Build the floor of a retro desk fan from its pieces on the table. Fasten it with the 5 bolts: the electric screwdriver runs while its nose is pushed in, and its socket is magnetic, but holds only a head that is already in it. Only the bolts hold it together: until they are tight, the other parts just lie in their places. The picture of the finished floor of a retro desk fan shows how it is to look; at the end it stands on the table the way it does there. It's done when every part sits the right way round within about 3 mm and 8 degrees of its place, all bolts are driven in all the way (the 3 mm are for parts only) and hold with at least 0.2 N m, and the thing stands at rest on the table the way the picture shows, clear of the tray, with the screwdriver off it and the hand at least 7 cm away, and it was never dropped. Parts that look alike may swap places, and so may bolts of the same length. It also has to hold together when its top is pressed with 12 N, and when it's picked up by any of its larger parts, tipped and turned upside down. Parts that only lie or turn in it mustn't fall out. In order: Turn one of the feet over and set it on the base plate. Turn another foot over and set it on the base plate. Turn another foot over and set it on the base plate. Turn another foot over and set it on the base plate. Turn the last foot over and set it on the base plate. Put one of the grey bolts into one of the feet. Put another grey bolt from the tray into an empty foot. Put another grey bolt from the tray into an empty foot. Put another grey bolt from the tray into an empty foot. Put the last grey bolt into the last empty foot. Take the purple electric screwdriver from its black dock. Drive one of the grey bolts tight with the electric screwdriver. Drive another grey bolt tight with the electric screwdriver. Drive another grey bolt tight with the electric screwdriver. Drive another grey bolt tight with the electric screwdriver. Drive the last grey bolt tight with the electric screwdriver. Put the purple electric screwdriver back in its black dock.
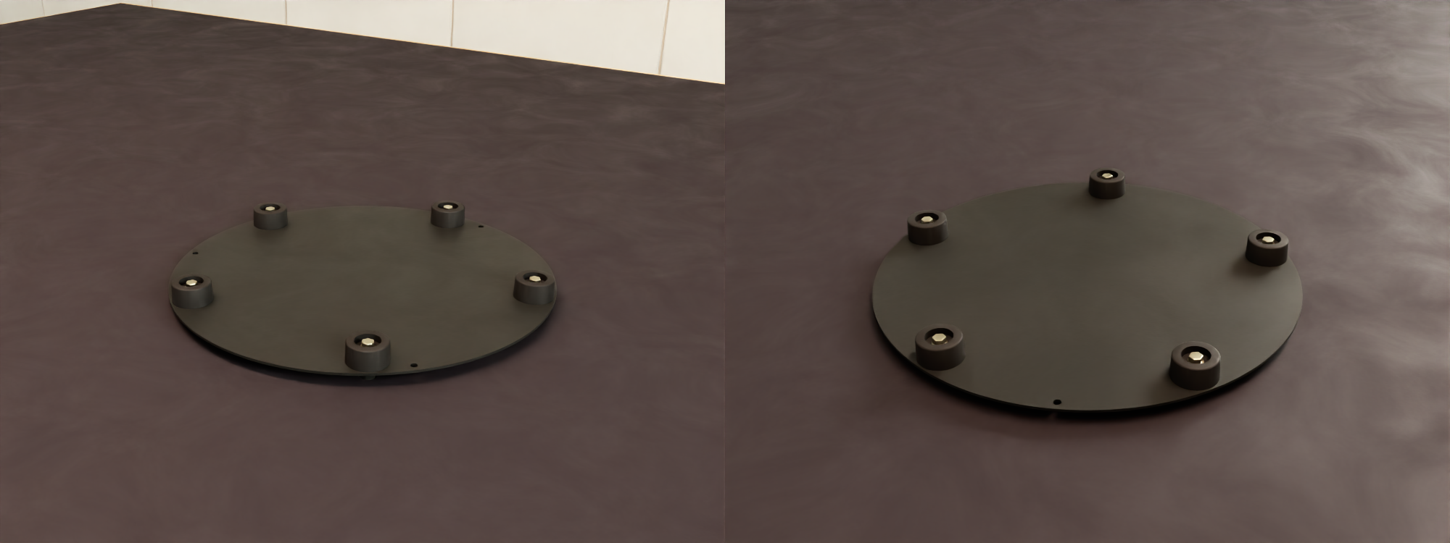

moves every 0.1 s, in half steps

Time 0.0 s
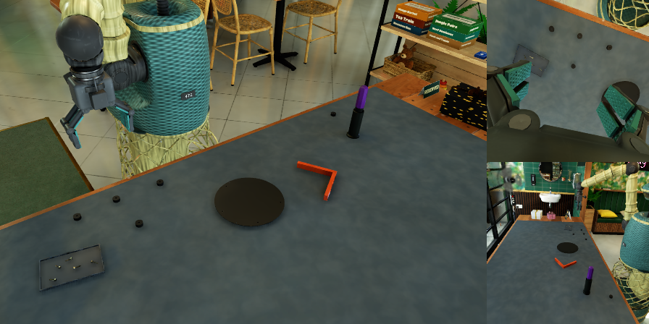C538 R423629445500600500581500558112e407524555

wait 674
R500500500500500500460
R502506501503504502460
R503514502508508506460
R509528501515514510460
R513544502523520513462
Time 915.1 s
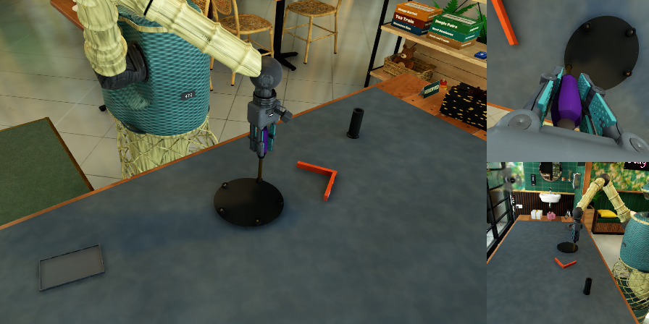C538 R520667492501600501423502436028e414552500

hold
hold
hold
hold
hold
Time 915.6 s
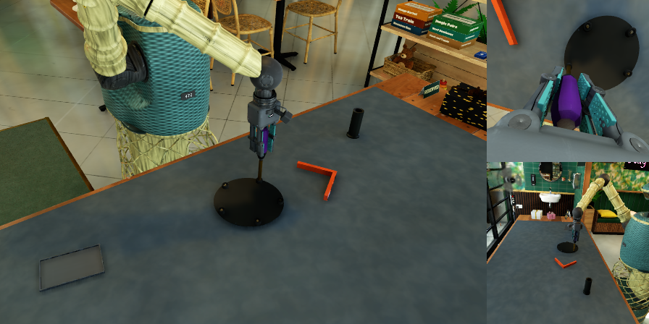C538 R520668492501600501423502436028e415552500

hold
hold
hold
R499510502
hold
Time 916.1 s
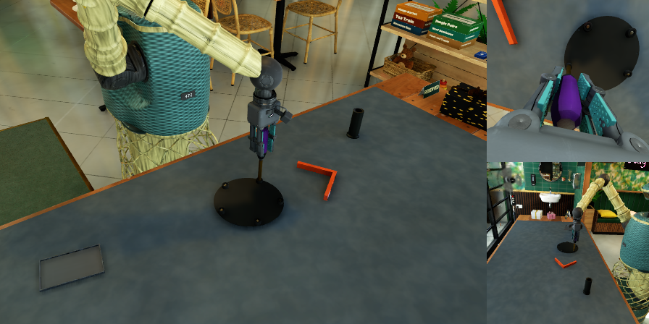C538 R520668492501600501424502435028e415553500

R500508500
hold
hold
R499510502
hold
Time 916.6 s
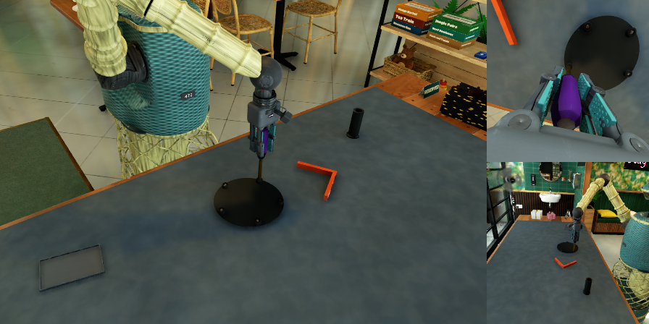C538 R520668492501600501423502436028e415552500

hold
R500508500
hold
R500510500
hold
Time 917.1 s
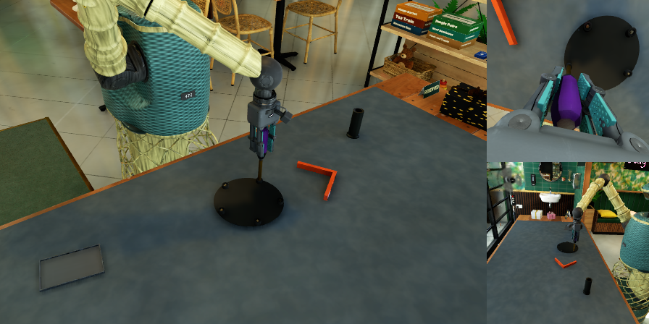C538 R520668492501600501423502436028e415552500

hold
hold
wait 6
Re495516482
Re485532461
Re480542448
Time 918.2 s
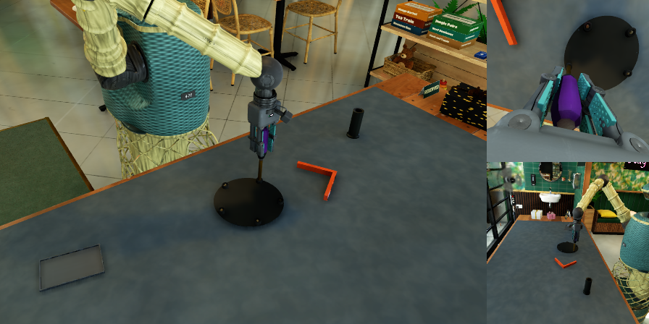C538 R520668492501600501423501436028e413555497

R498510499e479546445
Re480548448
Re482552449
Re483554450
Re485556451
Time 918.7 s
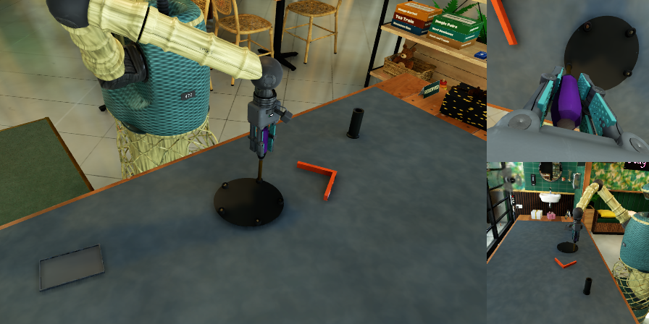C538 R520668492501600501423501436028e408567484

Re487556452
Re489558456
Re490560457
Re492562458
Re494562459
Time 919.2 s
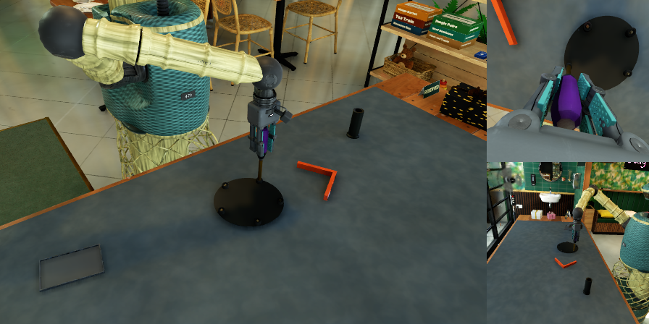C538 R520668492501600501423501436028e404582473

Re496560463
R499500497e499540477
R501492496505500503500
R507494490510500507500
R512498482515500510500
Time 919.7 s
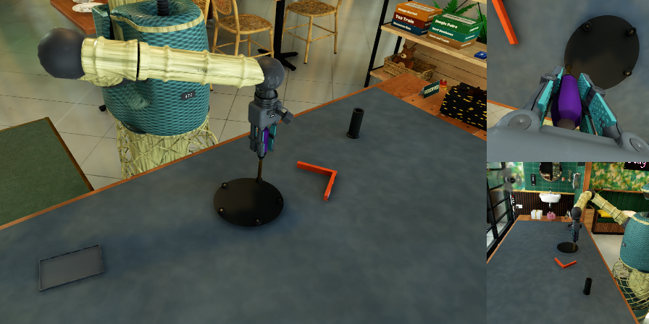C538 R521667490499600505423502436028e404591468

R518498474520500513500
R521500469523500516500
R521506469525500517500
R520508467525500517500e548542489
R517510471522500517500
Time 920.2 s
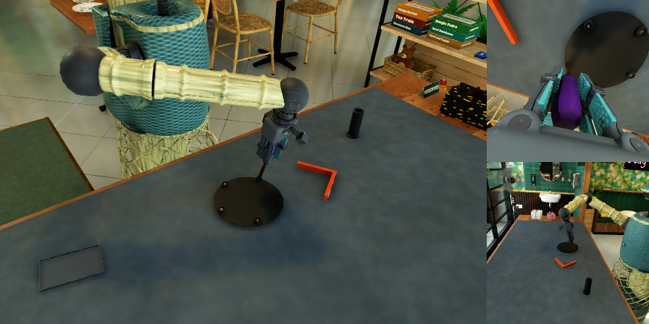C538 R526668482484594530423506437028e416600465

R515510474519500515500
R512506482513500509500
R507500490508500506500
R503490495
R505482496498500499500
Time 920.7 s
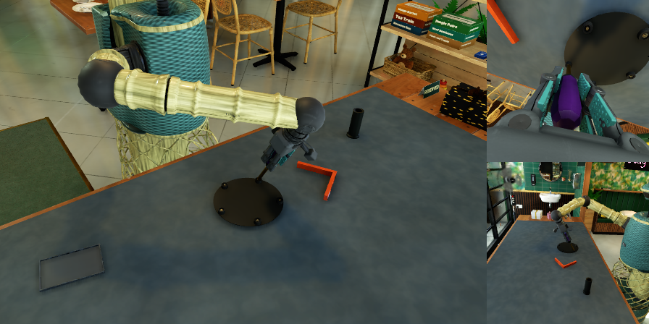C538 R529669478476588541422507438028e423606465

R506480499497500498500
R507484504
R516480516498500499500
R527474528497500498500
R540466544495500497500e531482519
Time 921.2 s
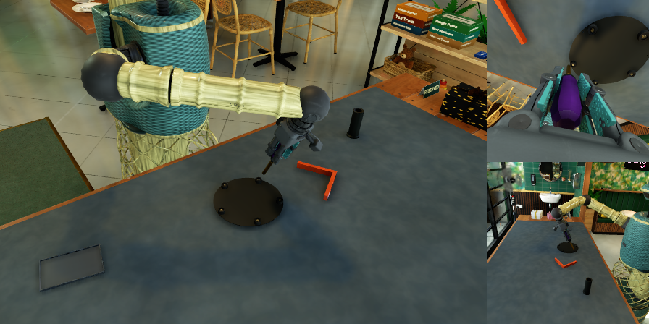C538 R532663480477589539422507438028e426602467

R553460558492498494500
R561462563492498494500
R565466571492500494500
R567470572490500493500e556476535
R567470569490500493500
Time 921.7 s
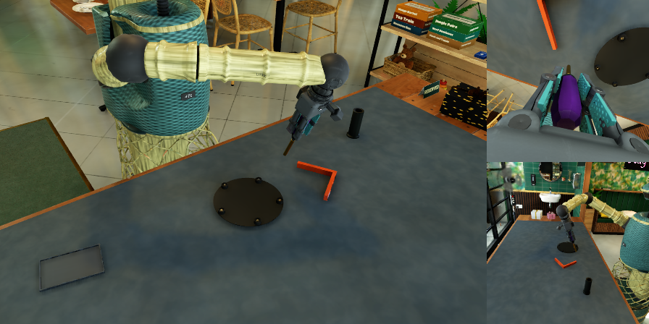C538 R549654498481593531423506436028e440594476

R567470569490500493500
R567468572490500493500
R568470575490500493500e558480546
R568476575493500493500
R569478573493500493500
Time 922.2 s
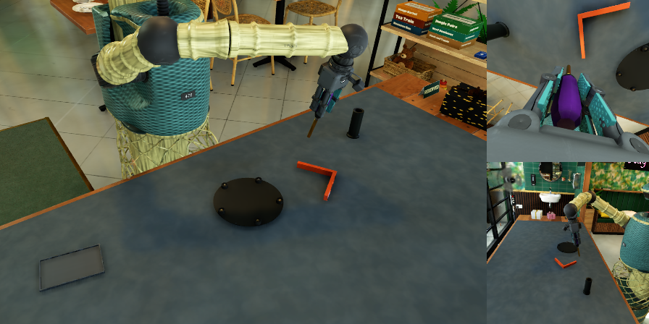C538 R568646518487597522424504436028e456588489

R568476575490500493500
R568476575488500492500
R567478572490500493500e557488563
R567480572491500492500
R567482572491500492500
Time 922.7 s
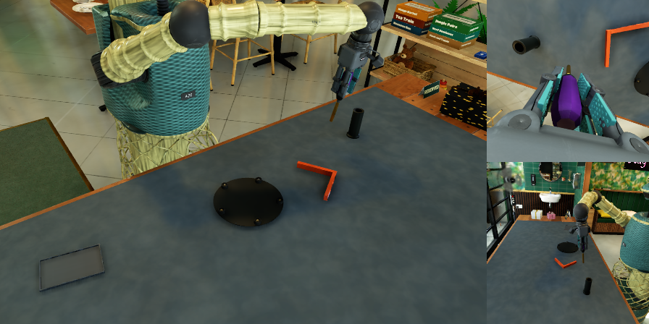C538 R587641538493599513424503435028e473584507

R567484577490500493500
R568486578490500493500e560502579
R568490575490500493500
R563496567490500493500
R549500555493500493500
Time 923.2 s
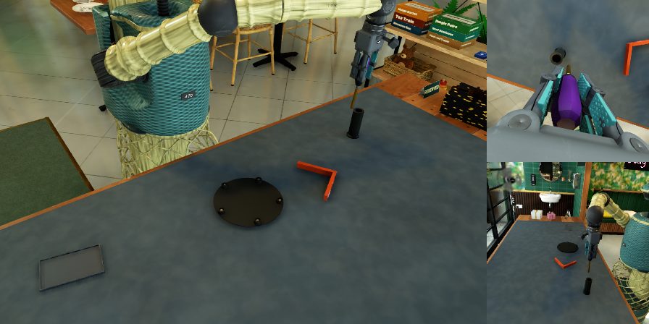C538 R606638559498600504424501435028e489584529

R536504539494500494500e531520533
R521506519e520526509
R511506505e512522496
hold
hold
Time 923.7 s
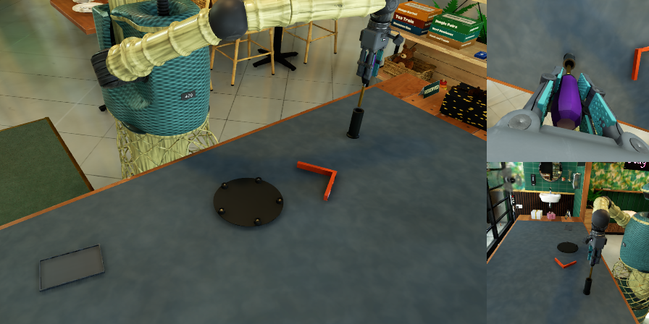C538 R611640564500600502424502435028e495589533

hold
R500500500
hold
hold
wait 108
R500502500
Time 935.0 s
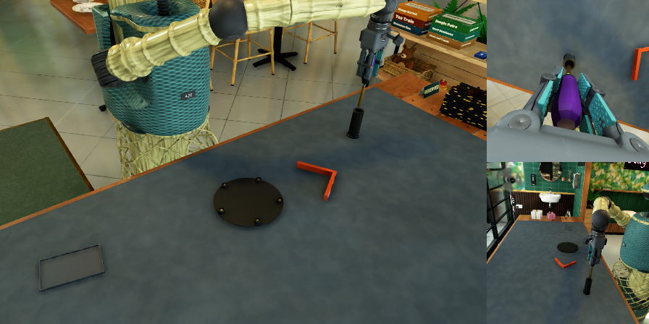C538 R611640564500600502424502435028e495589533

R501508498498500499500
R502520497
R501534498
R501548498
R500554500e502520482
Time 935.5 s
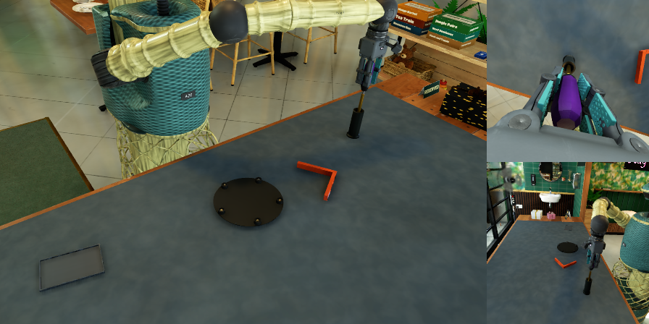C538 R612648564501600501424501435028e495591532

R497560501
R496562502
R498556503
R499548502e503522488
R498536499
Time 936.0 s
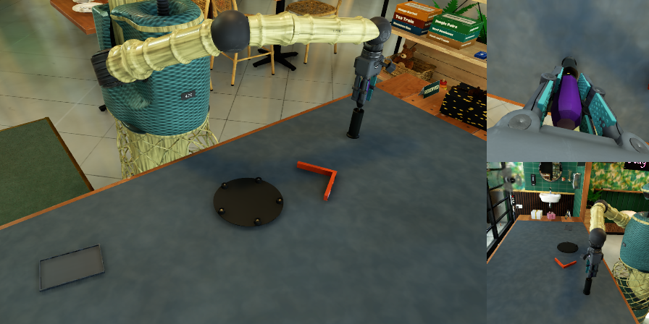C538 R612664564501600501424501435028e497597528

R499522497
R500512500
R501508503
hold
hold
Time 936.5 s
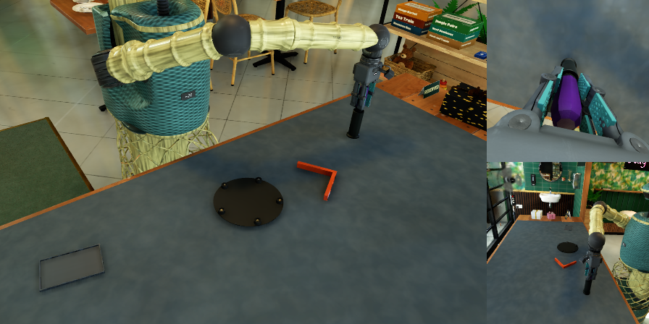C538 R612669564501600501424501435028e497599527

R500498500
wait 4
R499500502498500499526
hold
hold
hold
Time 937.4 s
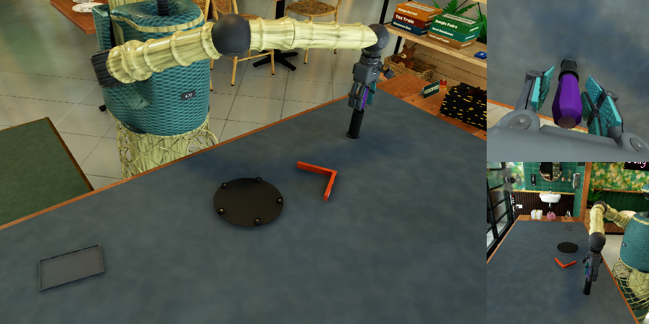C538 R612669564501600500424501435053e497599527

R500498500
R500488500
R500476500
R501456498
R501438498
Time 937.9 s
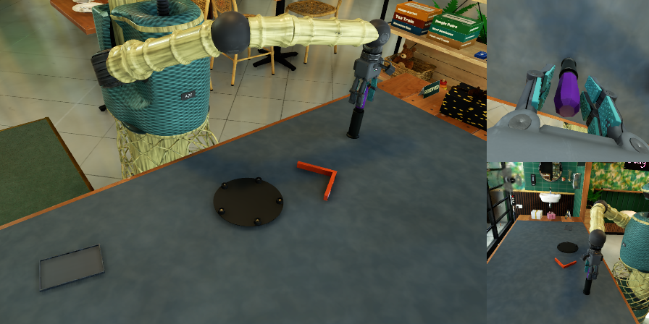C538 R612663564501600500424501435054e496596528

R501420498e494478513
R500414500
R501418498
R500432500
R500450500
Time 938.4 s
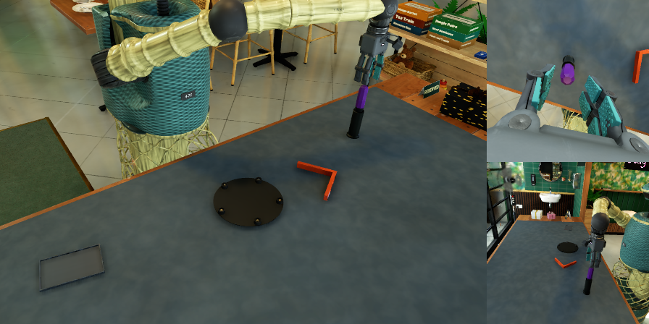C538 R612642564501600500424501435054e495589533

R500468500
R500486500
R500496500
hold
hold
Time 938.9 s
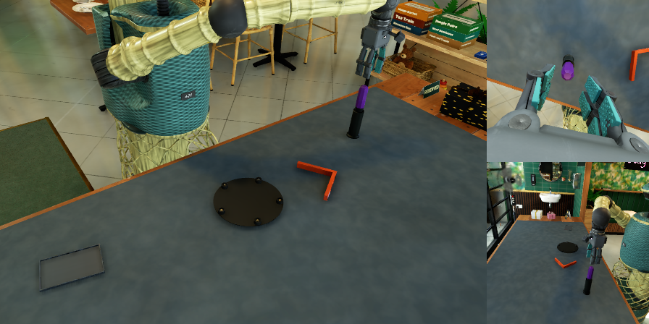C538 R612638564501600501424501435054e495588535

hold
hold
hold
hold
hold
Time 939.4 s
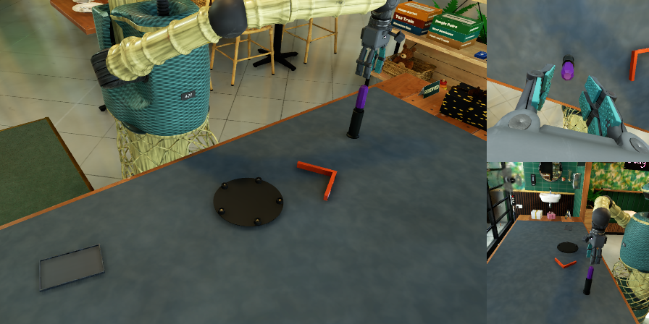C538 R612638564501600500424501435054e495588535

done
